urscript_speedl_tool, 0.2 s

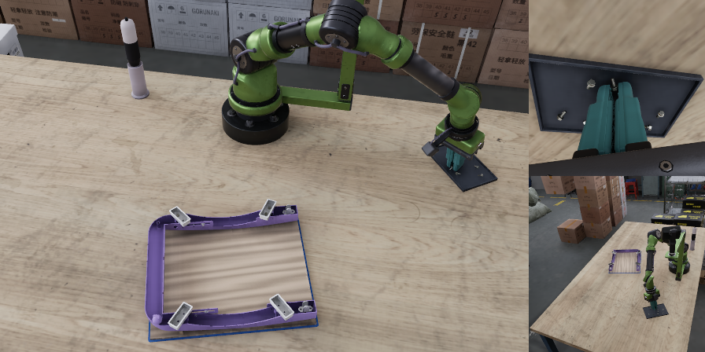R 447 942 974, 18 97 18, -69 -1 72, 6. Camera 961, 0 71 70, 100 0 0

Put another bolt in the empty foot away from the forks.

speedl(in_tool([-0.006, 0.000, -0.024, -0.01, 0.00, -0.03]), a=5)
rq_move(245)
